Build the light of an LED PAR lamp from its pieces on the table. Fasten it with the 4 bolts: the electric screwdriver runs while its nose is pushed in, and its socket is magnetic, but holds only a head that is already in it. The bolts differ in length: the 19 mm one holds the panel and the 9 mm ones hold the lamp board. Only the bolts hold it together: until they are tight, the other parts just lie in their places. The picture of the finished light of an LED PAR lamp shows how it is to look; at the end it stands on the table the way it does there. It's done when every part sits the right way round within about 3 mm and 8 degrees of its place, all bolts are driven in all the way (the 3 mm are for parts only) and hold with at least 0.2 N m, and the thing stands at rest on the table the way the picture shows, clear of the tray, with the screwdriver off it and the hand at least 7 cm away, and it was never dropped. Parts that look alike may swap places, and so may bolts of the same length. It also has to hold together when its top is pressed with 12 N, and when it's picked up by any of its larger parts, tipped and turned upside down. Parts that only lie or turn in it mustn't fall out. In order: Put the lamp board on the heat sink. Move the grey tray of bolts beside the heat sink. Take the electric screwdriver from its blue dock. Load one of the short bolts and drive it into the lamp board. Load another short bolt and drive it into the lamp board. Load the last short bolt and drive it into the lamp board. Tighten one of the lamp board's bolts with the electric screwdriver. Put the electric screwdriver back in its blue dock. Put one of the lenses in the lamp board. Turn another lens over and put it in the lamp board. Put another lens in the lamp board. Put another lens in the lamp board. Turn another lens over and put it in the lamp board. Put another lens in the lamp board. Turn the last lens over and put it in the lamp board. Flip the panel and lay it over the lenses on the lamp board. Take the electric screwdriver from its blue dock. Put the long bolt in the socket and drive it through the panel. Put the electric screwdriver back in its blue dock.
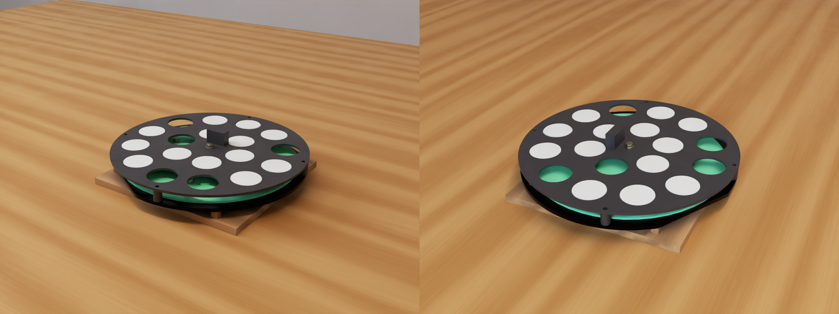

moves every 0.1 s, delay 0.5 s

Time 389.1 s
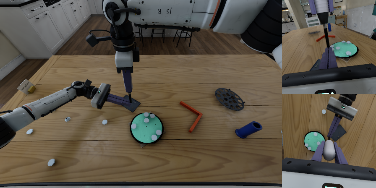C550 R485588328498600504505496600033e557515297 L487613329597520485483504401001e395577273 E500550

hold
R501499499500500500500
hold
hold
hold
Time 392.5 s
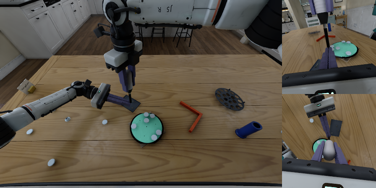C550 R486588329500600504556497583033e557513297 L487613329597520485483504401001e395577273 E500550

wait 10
R500499500500500499500
hold
hold
hold
hold
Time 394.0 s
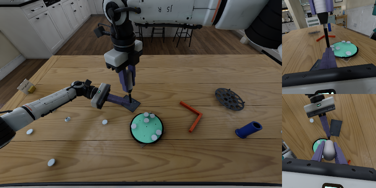C550 R486588329500600504556497583033e557513297 L487613330597520485484504401000e395577273 E500550

L500500500
hold
hold
hold
hold
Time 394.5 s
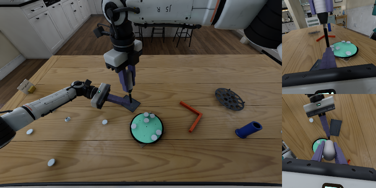C550 R486588329501600504556496583033e556513297 L486613330597520484483504401000e395577273 E500550

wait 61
R500497499
R501491496500499501500
R500500500500500500500 L500500500
hold
hold
hold
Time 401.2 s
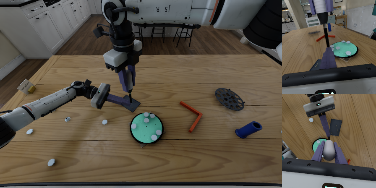C550 R486588328501600504556496583033e556513296 L486613329597520485483504401000e395577272 E500550

hold
hold
hold
hold
hold
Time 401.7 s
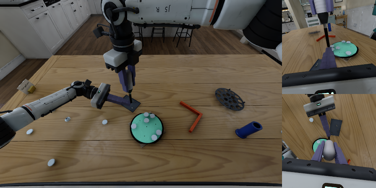C550 R486588329501600504556496583033e556513297 L486613330597520485483504401000e395577273 E500550

hold
hold
hold
hold
hold
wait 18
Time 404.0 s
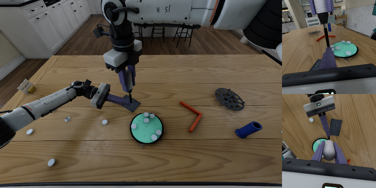C550 R486588329501600504556496583033e556513297 L486613330597520485483504401000e395577273 E500550

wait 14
R501494498500499500500
R502487495500498500500
R507491484500494500500
R515504469500489500500
R520512461500486500500 L505501495500500502500
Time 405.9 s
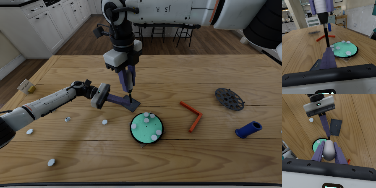C550 R486588329501600504556496583033e556513297 L486613330597520485483504401000e395577273 E500550

R521514458499485500500 L511502488501500505500
R521514457499484500500 L518504480502500508500
R522513456499484500500 L524506472502500511500
R520513461499486500500 L527507468502500513500
R514514470499490500500 L528507468503500514500
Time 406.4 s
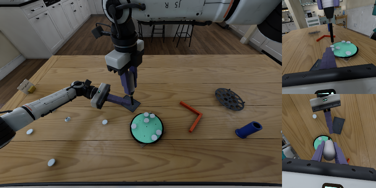C550 R490587319500600505545495589033e565510296 L487613329597520485484504401000e394577272 E500550

R508515482499494500500e505503500 L527506470503500513500
R502516492 L525506470502500512500
R500513498 L520507477501500509500
L512510487501500505500
R500500500 L505509494500500503500
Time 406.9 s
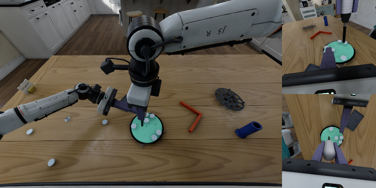C550 R501595296498600505519496598033e578512294 L499616316591539486483504402000e389571271 E500550

hold
L500501500500500500500
hold
hold
hold
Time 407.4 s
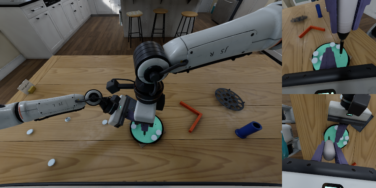C550 R502602293498600504516496599033e577514295 L511620304583554488482505402000e391567276 E500550

hold
hold
hold
hold
hold
hold
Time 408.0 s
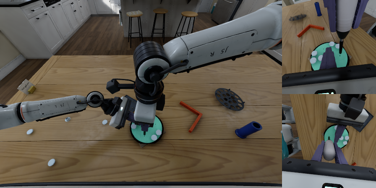C550 R502602293498600504516496599033e577514295 L511621304583555488482505402000e391567276 E500550

hold
hold
hold
hold
hold
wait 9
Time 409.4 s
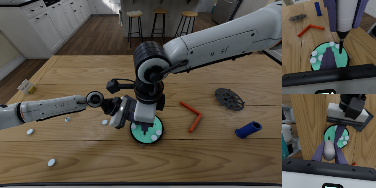C550 R502602293498600504516496599033e577514295 L511621304583555488482505402000e391567276 E500550

hold
hold
hold
hold
hold
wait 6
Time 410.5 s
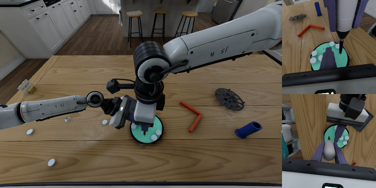C550 R502602293498600504516496599033e577514295 L511621304583555488482505402000e391567276 E500550

hold
hold
hold
hold
hold
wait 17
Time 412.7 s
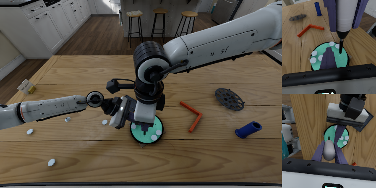C550 R502602293498600504516496599033e577514295 L511621304583555488482505402000e391567276 E500550

hold
hold
hold
hold
hold
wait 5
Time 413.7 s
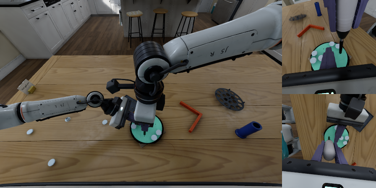C550 R502602293498600504516496599033e577514295 L511621304583555488482505402000e391567276 E500550

hold
hold
hold
hold
hold
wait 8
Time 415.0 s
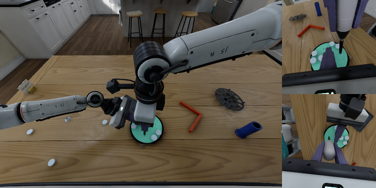C550 R502602293498600504516496599033e577514295 L511621304583555488482505402000e391567276 E500550

hold
hold
hold
hold
hold
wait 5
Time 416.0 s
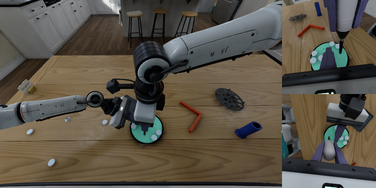C550 R502602293498600504516496599033e577514295 L511621304583555488482505402000e391567276 E500550

hold
hold
hold
hold
hold
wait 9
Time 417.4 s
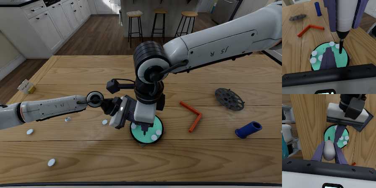C550 R502602293498600504516496599033e577514295 L511621304583555488482505402000e391567276 E500550

hold
hold
hold
hold
hold
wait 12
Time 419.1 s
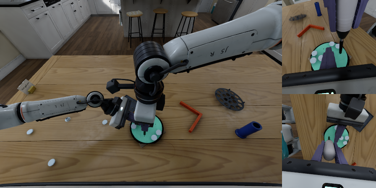C550 R502602293498600504516496599033e577514295 L511621304583555488482505402000e391567276 E500550

hold
hold
hold
hold
hold
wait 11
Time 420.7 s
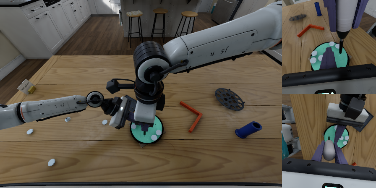C550 R502602293498600504516496599033e577514295 L511621304583555488482505402000e391567276 E500550

hold
hold
hold
hold
hold
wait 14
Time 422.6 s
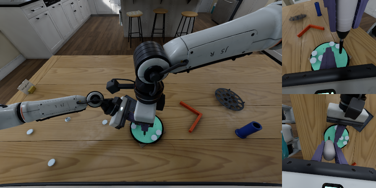C550 R502602293498600504516496599033e577514295 L511621304583555488482505402000e391567276 E500550

hold
hold
hold
hold
hold
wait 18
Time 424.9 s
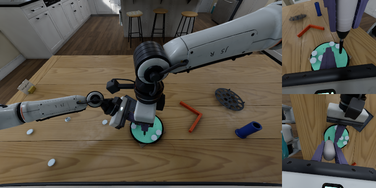C550 R502602293498600504516496599033e577514295 L511621304583555488482505402000e391567276 E500550

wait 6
R500501500
R500503500
R500504500
R500504500
R500504500
R500504500
R500503500
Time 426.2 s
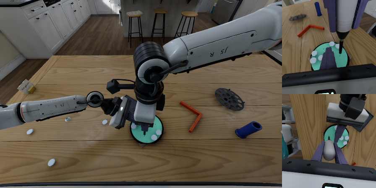C550 R502602293498600504516496599033e577514295 L511621304583555488482505402000e391567276 E500550

R500502499
R500502499
R500502500
R500502500
R500499500
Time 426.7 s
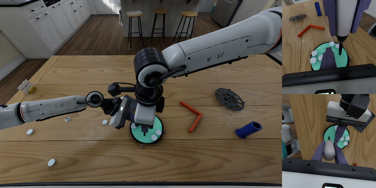C550 R502605293498600504516496599033e577516296 L511621304583555488482505402000e391567276 E500550

R500498500
hold
hold
hold
hold
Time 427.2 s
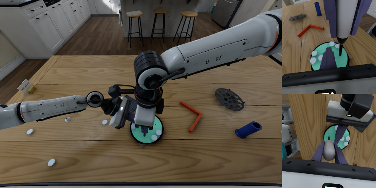C550 R502606293498600504516496599033e577516296 L511621304583555488482505402000e391567276 E500550

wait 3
L500501500
L500503501
L500508501
L500512500
L500510499
L500506499
L500505500
L500504500
